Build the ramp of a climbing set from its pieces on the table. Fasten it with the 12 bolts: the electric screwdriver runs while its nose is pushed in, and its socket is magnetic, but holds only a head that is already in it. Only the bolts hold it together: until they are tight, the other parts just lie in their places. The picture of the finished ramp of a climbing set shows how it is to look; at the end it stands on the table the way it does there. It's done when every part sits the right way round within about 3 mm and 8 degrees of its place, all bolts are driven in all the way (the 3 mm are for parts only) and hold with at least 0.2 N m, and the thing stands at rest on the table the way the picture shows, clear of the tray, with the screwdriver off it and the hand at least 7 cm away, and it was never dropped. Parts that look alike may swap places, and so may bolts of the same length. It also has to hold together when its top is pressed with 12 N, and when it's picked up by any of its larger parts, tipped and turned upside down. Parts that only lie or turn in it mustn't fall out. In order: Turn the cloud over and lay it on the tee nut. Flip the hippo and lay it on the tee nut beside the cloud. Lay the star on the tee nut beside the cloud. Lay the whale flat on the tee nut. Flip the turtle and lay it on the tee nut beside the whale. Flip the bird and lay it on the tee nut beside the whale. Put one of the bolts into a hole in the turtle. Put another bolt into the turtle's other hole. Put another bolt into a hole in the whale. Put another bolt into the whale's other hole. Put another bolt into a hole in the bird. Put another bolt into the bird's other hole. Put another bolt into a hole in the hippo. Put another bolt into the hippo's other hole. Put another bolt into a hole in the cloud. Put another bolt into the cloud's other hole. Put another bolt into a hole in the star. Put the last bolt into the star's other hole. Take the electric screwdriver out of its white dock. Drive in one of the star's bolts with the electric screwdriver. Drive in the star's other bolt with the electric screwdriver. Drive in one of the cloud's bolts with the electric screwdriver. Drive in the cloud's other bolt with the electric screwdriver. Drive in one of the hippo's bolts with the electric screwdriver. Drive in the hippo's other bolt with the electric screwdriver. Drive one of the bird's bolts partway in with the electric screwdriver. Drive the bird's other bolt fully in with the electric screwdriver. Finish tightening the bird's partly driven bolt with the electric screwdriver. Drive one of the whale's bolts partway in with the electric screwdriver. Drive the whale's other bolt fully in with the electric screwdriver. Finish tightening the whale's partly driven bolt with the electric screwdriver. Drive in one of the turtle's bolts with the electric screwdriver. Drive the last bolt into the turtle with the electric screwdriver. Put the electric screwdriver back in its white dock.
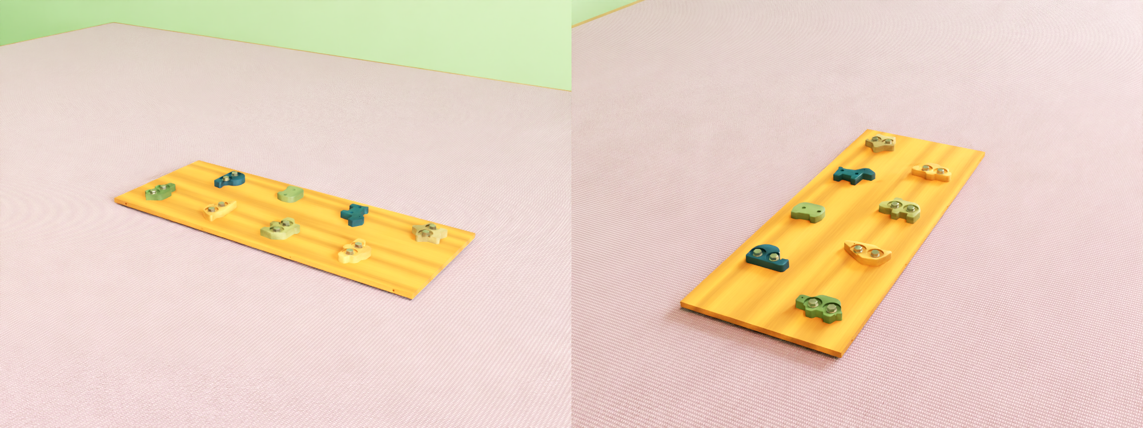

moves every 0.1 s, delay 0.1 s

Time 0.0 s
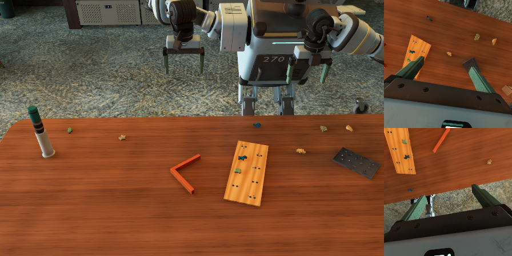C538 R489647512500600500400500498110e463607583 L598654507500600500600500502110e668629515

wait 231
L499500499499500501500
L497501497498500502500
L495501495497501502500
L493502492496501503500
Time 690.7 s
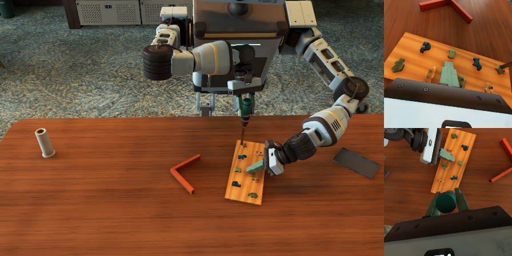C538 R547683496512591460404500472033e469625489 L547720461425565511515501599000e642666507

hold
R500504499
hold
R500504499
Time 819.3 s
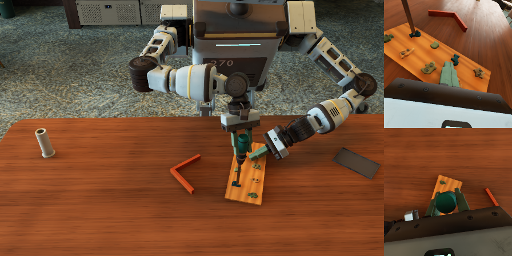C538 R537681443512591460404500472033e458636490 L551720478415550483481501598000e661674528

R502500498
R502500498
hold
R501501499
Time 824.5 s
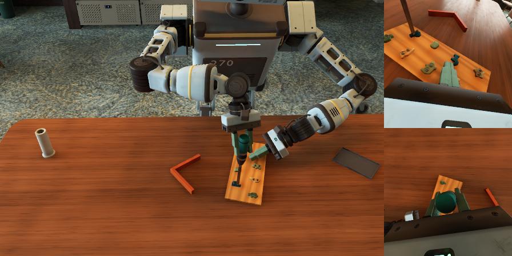C538 R537681443511591460404500472033e458636490 L551720478415550483481501598000e661674528

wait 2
R501502499
R501503499
hold
R501504499
hold
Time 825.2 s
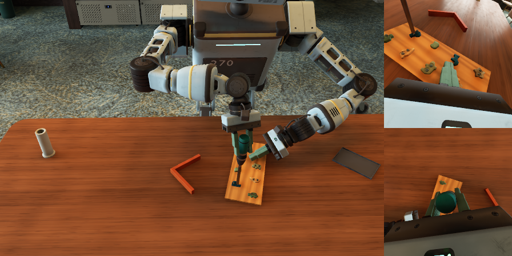C538 R537681443511591460404499472033e459636490 L551720478415550483481501598000e661674528

R501505499
hold
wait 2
R500504499
R500505499
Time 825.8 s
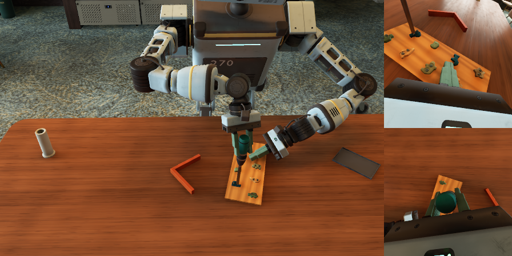C538 R537681443511591460404499472033e459636490 L551720478415550483481501598000e661674528

hold
hold
hold
R501505499
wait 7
R501503499
R501502499
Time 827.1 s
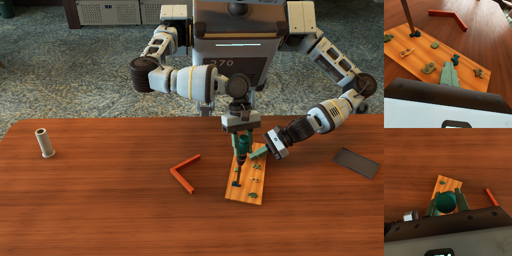C538 R537682443511591459404499472033e459636490 L551720478415550483481501598000e661674528

R501500499
R501498499
R500497499
R500497499
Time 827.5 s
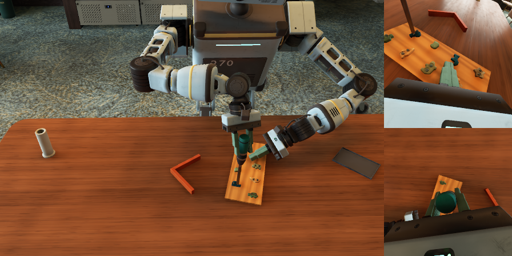C538 R537681443511591460404499472033e459636490 L551720478415550483481501598000e661674528

hold
R500500499
R500501499
R500503499
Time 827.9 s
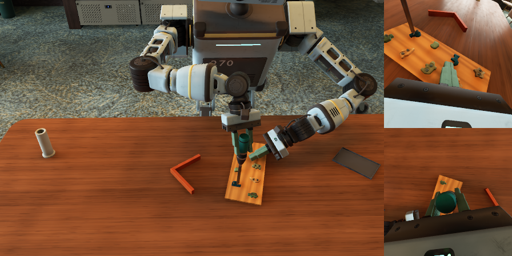C538 R537680443512591460404500472033e458636490 L551720478415550483481501598000e661674528

hold
R500502499
hold
hold
hold
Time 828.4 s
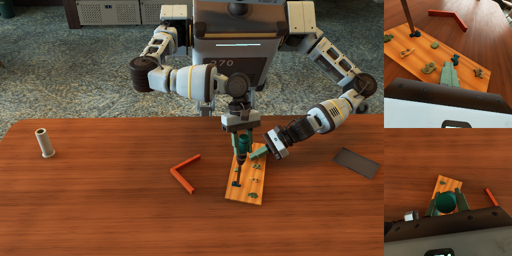C538 R537681443511591460404500472033e458636490 L551720478415550483481501598000e661674528

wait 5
R500500499
R500499499
R501498499
hold
hold
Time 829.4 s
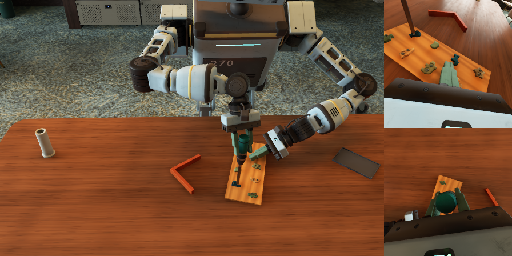C538 R537681443511591460404500472033e458636490 L551720478415550483481501598000e661674528

hold
R501501499
R501502499
hold
R500502499
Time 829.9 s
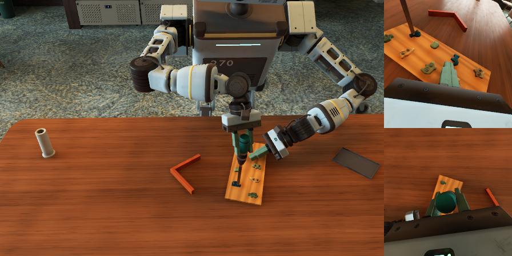C538 R538681443512591460404500472033e459636490 L551720478415550483481501598000e661674528

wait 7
R500503499
R500504499
hold
R500504499
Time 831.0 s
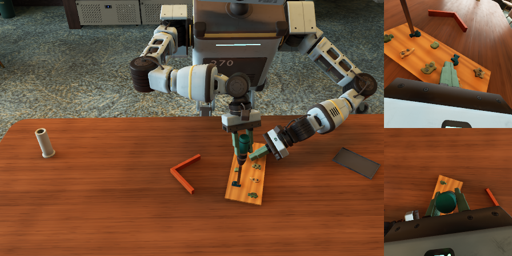C538 R537681443512591460404500472033e459636490 L551720478415550483481501598000e661674528

R500505499
hold
hold
hold
hold
R500505499
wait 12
R500503499
R501501499
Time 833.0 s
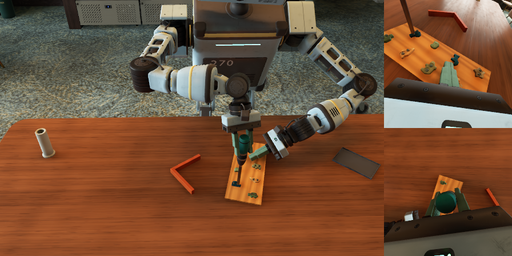C538 R537681443512591459404500472033e458636490 L551720478415550483481501598000e661674528

R501499498
R501499498
R501498498
hold
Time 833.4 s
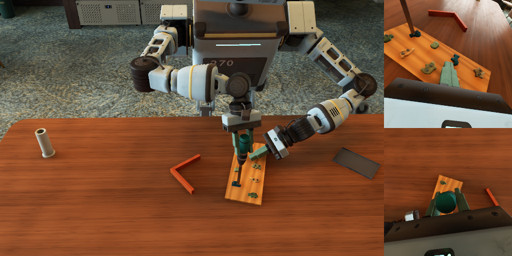C538 R538681443511591460404500472033e459636490 L551720478415550483481501598000e661674528

R501499499
R501501500
R500502499
R500502499
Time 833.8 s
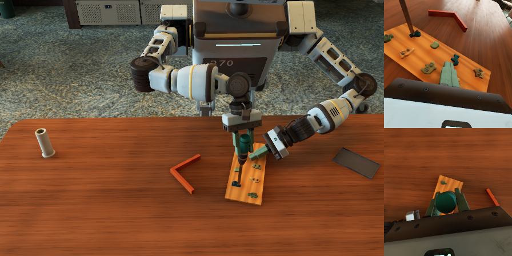C538 R538681443512591460404500472033e459636490 L551720478415550483481501598000e661674528

hold
R500502501
R499502501
R498502500
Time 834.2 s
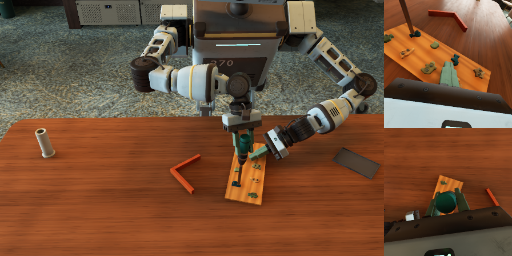C538 R538681443511591459404500472033e459636490 L551720478415550483481501598000e661674528

R497502499
hold
R499501499
R500501498
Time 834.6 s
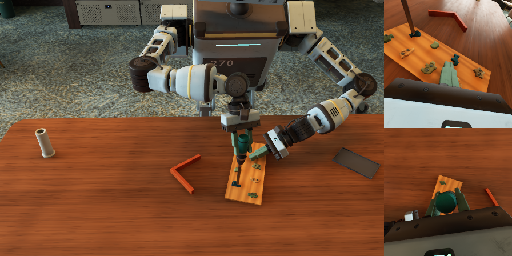C538 R537681443512591459404500472033e458636490 L551720478415550483481501598000e661674528

R501501497
hold
R502500498
R503500498
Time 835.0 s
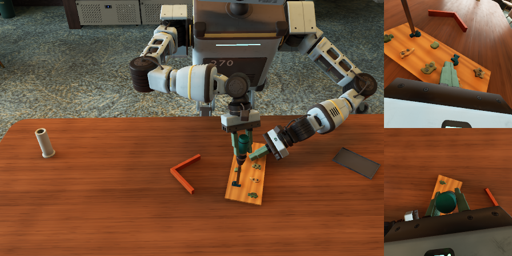C538 R537681443511591460404500472033e458636490 L551720478415550483481501598000e661674528

R503501499
R502501500
R501501501
R500501501
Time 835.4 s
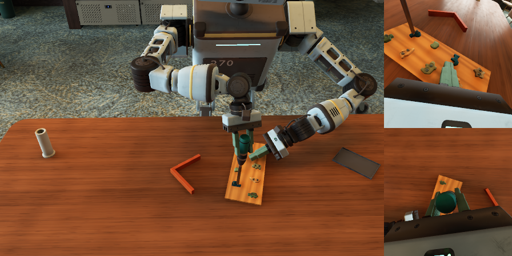C538 R538681443510591460404499472033e459636490 L551720478415550483481501598000e661674528

hold
R500501500
R500502499
hold
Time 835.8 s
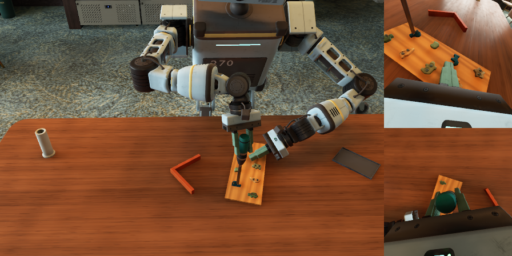C538 R537681443511591459404499472033e459636490 L551720478415550483481501598000e661674528

hold
R500503499
hold
hold
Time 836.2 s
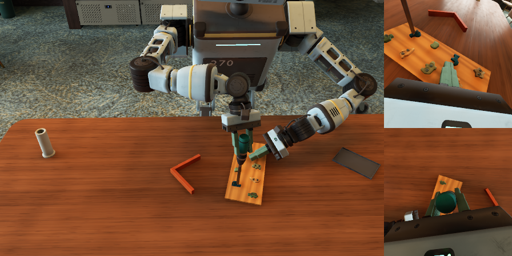C538 R537681443511591459404499472033e458636490 L551720478415550483481501598000e661674528

R501502498
hold
hold
hold
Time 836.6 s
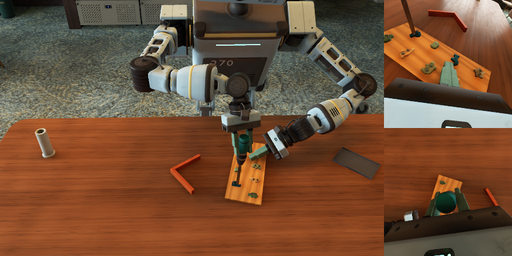C538 R537681443511591460404499472033e459636490 L551720478415550483481501598000e661674528

hold
hold
hold
hold
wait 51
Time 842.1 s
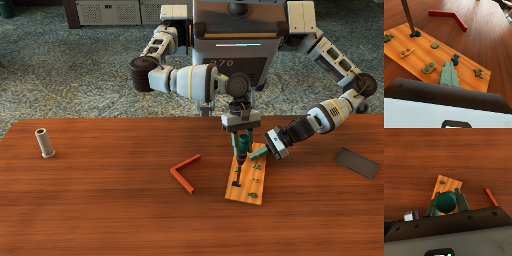C538 R537681443511591460404499472033e459636490 L551720478415550483481501598000e661674528

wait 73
R501502499
hold
R501501499
hold
hold
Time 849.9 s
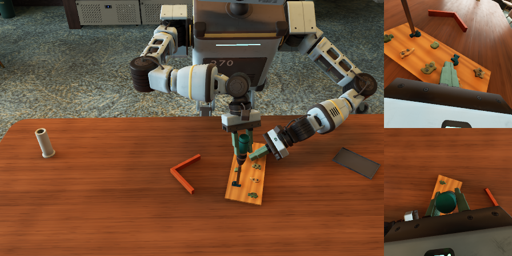C538 R537681443511591460404499472033e459636490 L551720478415550483481501598000e661674528

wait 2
R502501498
hold
R501501499
hold
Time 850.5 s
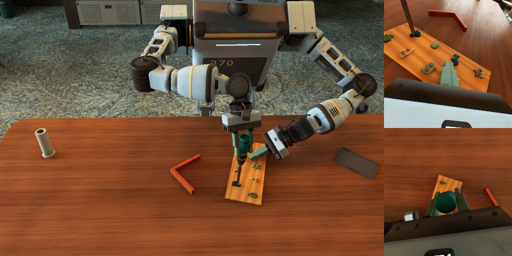C538 R538681443511591460404499472033e459636490 L551720478415550483481501598000e661674528

hold
hold
hold
hold
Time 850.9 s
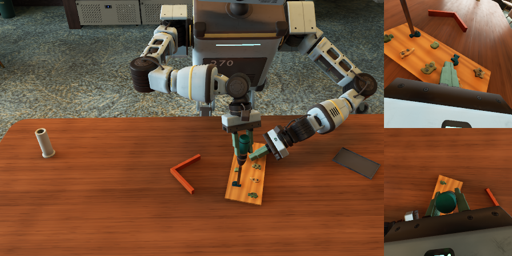C538 R538681443511591460404500472033e459636490 L551720478415550483481501598000e661674528

hold
hold
hold
hold
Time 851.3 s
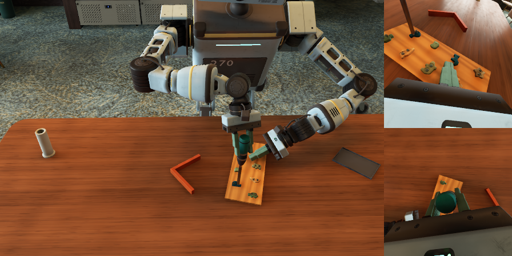C538 R538681443511591460404500472033e459636490 L551720478415550483481501598000e661674528

hold
hold
hold
hold
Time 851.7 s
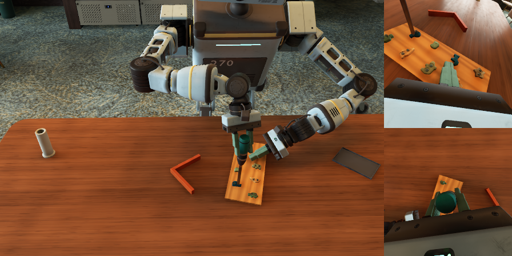C538 R538681443512591460404500472033e459636490 L551720478415550483481501598000e661674528

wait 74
R500501499
hold
hold
hold
hold
hold
hold
hold
hold
hold
hold
R500502498
R500503498
R500504499
R501505499
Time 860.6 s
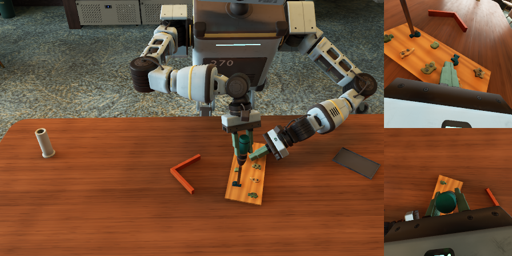C538 R537681443512591460404500472033e459636490 L551720478415550483481501598000e661674528

hold
hold
hold
R500504498
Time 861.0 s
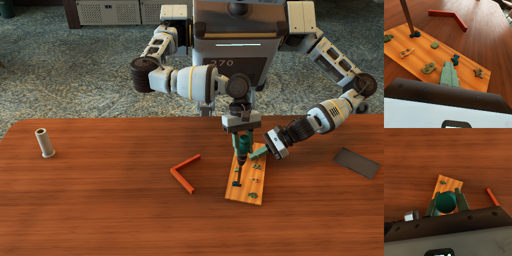C538 R538682443512591460404500472033e459636490 L551720478415550483481501598000e661674528

R499505498
hold
hold
hold
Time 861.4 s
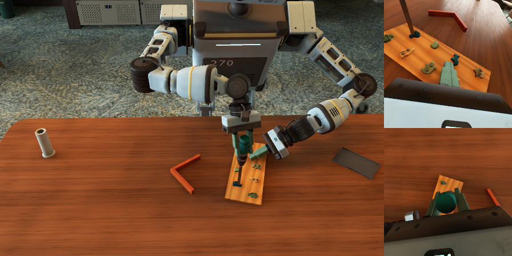C538 R538682443512591460404501472032e458637490 L551720478415550483481501598000e661674528

hold
R499505499
hold
hold
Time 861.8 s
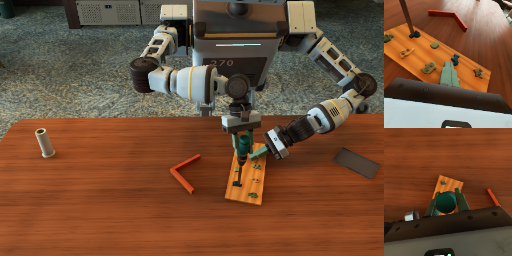C538 R538682443512591460404501472033e458637490 L551720478415550483481501598000e661674528

R499505499
hold
hold
hold
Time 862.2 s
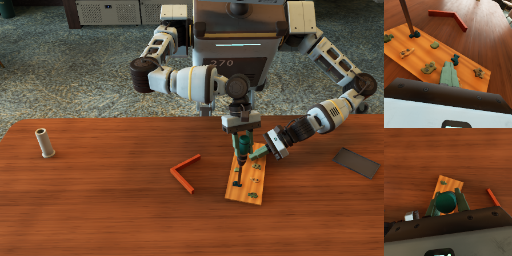C538 R538682443512591459404501472033e458637490 L551720478415550483481501598000e661674528

hold
hold
hold
R499506499
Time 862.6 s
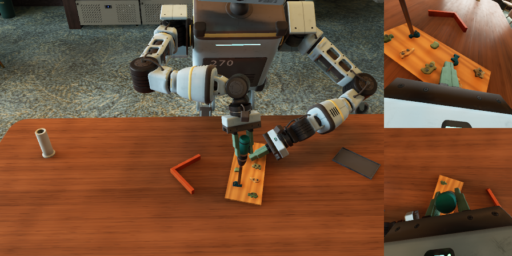C538 R538682443512590459404501472033e458637490 L551720478415550483481501598000e661674528

hold
hold
hold
hold
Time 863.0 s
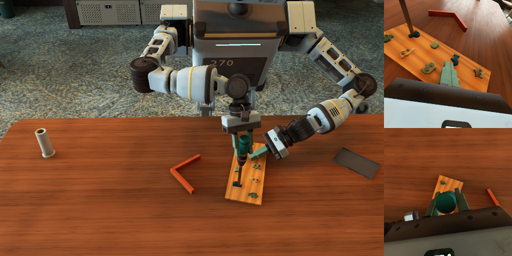C538 R538682443512591460404500472033e458637490 L551720478415550483481501598000e661674528

hold
hold
hold
hold
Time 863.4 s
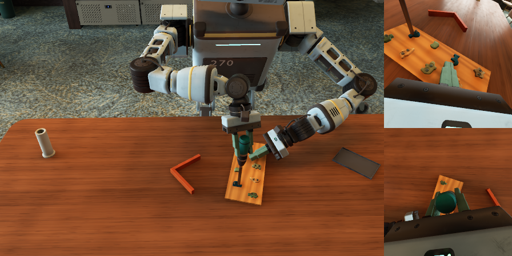C538 R538682443512591459404501472033e458637490 L551720478415550483481501598000e661674528

hold
R500503499
R500501499
R499501499
